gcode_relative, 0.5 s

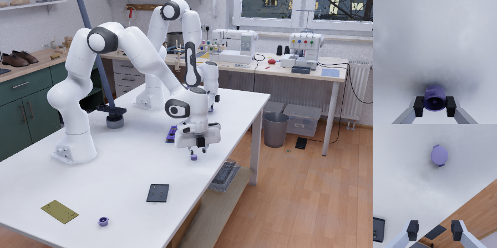R 629 -246 853, -1 -1 -100, 76 65 -1, 46. L 440 392 791, 0 0 -100, -12 99 0, 31. Camera 1158 -1452 1587, -40 82 -42, 91 42 -2

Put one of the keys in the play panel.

T2 G91 G1 X4.7 Y-16.2 Z51.1 A0.0 B0.3 C-10.0 S20.0
